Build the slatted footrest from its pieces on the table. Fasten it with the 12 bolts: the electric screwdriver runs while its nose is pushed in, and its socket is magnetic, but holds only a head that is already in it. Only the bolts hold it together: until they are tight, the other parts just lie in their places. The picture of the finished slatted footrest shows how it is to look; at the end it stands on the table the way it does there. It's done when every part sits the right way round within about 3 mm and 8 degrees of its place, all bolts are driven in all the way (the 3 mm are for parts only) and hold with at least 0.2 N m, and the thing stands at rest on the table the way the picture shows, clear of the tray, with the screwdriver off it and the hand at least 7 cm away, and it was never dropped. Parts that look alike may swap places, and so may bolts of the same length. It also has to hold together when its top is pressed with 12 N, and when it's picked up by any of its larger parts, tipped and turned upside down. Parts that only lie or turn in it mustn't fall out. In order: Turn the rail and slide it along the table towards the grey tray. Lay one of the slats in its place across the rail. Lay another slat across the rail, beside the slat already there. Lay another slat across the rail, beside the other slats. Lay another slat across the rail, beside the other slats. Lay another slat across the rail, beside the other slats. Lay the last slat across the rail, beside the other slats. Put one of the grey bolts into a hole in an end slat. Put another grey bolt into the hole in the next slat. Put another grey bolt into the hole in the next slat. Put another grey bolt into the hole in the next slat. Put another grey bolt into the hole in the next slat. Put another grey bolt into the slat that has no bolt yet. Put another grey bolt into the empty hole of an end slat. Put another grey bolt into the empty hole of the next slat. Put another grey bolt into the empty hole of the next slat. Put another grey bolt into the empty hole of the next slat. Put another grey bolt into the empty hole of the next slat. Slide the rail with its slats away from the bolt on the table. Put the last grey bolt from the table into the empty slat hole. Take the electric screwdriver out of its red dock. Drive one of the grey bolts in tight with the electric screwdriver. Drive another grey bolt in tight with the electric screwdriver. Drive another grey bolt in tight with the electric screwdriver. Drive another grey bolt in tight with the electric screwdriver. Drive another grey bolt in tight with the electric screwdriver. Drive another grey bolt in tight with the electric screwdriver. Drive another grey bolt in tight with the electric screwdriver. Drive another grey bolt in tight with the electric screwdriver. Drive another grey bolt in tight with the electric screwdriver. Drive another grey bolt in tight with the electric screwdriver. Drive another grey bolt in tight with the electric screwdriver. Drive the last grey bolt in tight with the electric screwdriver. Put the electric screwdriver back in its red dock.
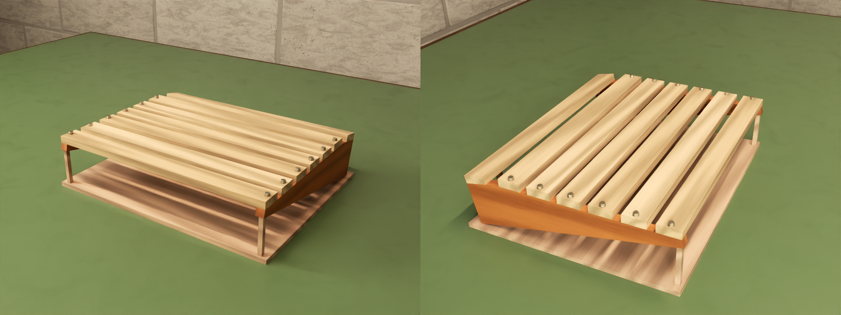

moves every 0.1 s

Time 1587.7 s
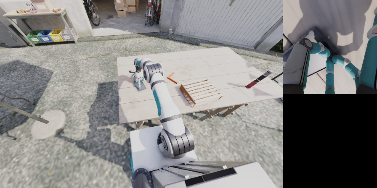C555 R494702434501600497593500537010t500487633i613464629m508510633r493511633l388463629e517594347 E489555

R502501499
R501503498500497500500
R499502496500489500500
R498500494500481500500
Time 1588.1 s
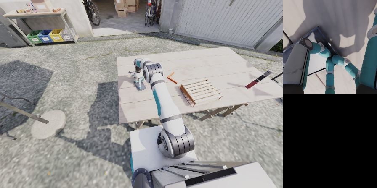C555 R493703433502600497589500546010t500487633i613464629m508510632r493510632l388463629e517594347 E489555

R498501494500477500500
R498500494500476500500
R499500493500476500500r499500501
R499500493500476500500
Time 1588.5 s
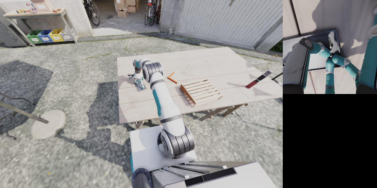C555 R492703431502600498570500571010t500487633i613464629m508510633r493510632l388463629e516591346 E489555

R500500494500476500500
R500500494500477501500r499501502
R501500493500477502500
R502500493501476502500
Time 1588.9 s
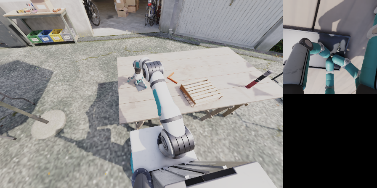C555 R492703429501600499538500593010t500487633i613464629m508511633r493509632l388463629e516588345 E489555

R502500493501476502500
R502499493500477501500m499500499r499502502
R503497494500477500500r500501500
R504498494500477500500
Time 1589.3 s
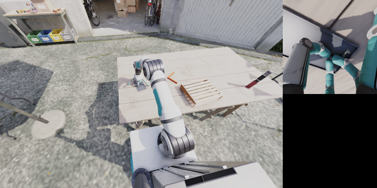C555 R493703426501600500508500600010t500487633i613464629m508511632r492511634l388463629e516585344 E489555

R504499494500477500500r501500499
R504499495500480500500
R503499495500488500500
R503499495t500497500m502502501r499501500
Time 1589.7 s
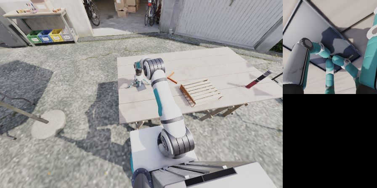C555 R494703424501600500480500598010t500487633i613464629m508511632r492511633l388463629e517583343 E489555

R502499496m502503501r498502500
hold
Rm501501500
R501497500
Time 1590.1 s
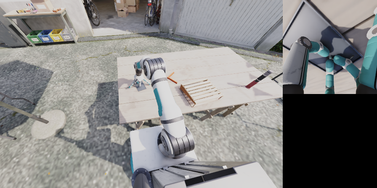C555 R494703424501600500480500598016t500484633i613464629m509513633r490513633l388463629e517582343 E489555

R501494499
R501491499500501500500t500501500m499499500r501499500
R503489499500504500500
R507487500500509500500
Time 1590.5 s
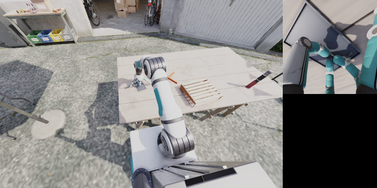C555 R494700424501600500483500599015t500485633i613464629m509513633r491512633l388463629e517580342 E489555

R511483500500514500500
R512480500500517500500
R510482500500514500500
R508488500500510500500
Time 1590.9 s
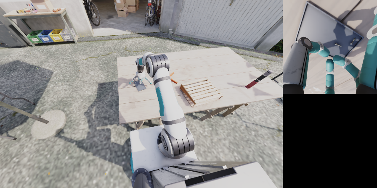C555 R499693424501600500505500600014t500485633i613464629m509512633r491512633l388463629e519576340 E489555

hold
hold
hold
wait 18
R501499499500499501500t500498500m501501500r499501500
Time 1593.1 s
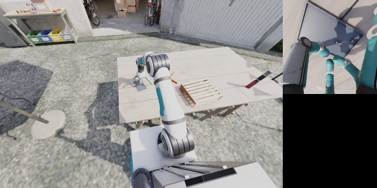C555 R499692424501600500508500600014t500485633i613464629m509512633r491512633l388463629e520575340 E489555

R499502500500494501500t500497500m502502500r499502500
R497506501500488500500
R493511501500479500500
R491514500500474500500r499501500
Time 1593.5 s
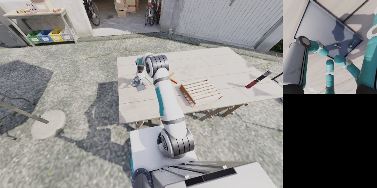C555 R497695424500600499490501600019t500482633i613464629m510514633r490514633l388463629e519577341 E489555

R491515500500476500500
R493515500500481500500
R496511500500489500500
R500506500
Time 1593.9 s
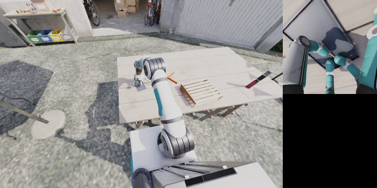C555 R494701425501600499463501593019t500482633i613464629m511514633r490514633l388463629e517582343 E489555

R501502500
R501501499500500501500
R501499499
hold
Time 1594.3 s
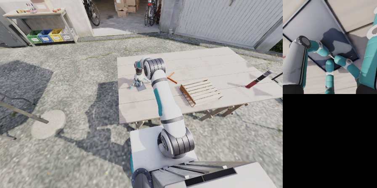C555 R494702425500600499462501593019t500482633i613464629m511514633r490514633l388463629e517583343 E489555

hold
hold
R501501500
R501503500
R501504500
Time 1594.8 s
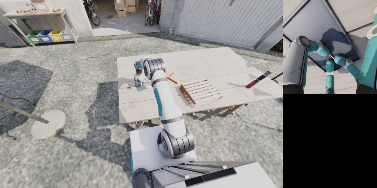C555 R494703425500600499462501593019t500482633i613464629m511514633r490514633l388463629e517584344 E489555

R501503500
R501503499m500501500
Rt500501500r500499500
Rt500504500m498498501r503497500
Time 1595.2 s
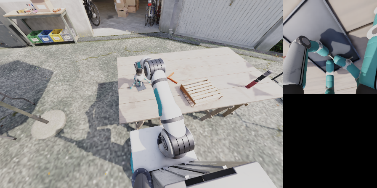C555 R494704426499600500462500593018t500483633i613464629m510513631r489514633l388463629e517584344 E489555

R502503498t500505500r503496500
hold
Rt500502499r501499499l500500501
Rt500503498i498500502m498498498r502497498l502501502
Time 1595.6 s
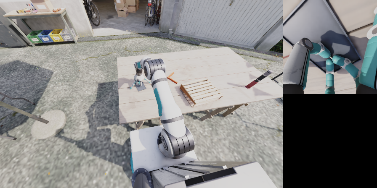C555 R494704426500600499462500593010t500488632i613464629m508511632r493510632l387463629e517584344 E489555

Rt500505497i494501505m497497497r503496497l506502505
Rt500504498i493502506r502497498l506502505
R501500499t500501500i494502505m499499500r501499500l506502505
Ri495502504l506502504
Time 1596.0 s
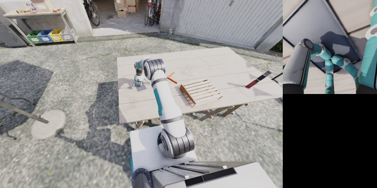C555 R494704425500600499462501593005t500491631i607465634m507509630r493508630l393465634e517584344 E489555

Ri496502503m498500500r502501501l505502504
Rl505502504
R501501499t500501499i496501503
Ri496501503r502500500l505501504
Rl505502504
